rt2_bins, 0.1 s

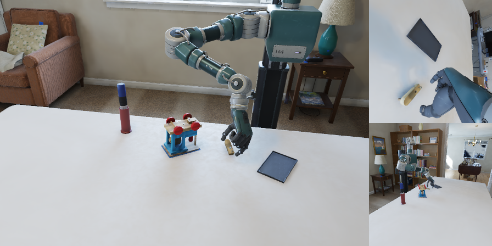R 507 -202 49, 9 -47 -88, 67 68 -29, 43, tips 15 7 124, 15 86 125, 6 44 74, -10 40 66, -22 40 59. Base. Camera 1397 -248 662, -85 -12 -51, -15 99 1

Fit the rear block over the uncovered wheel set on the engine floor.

0 126 128 129 135 129 106 183 128 131 128 128 125 128 128 128 128 128 128 128 128 128 128 128 128 128
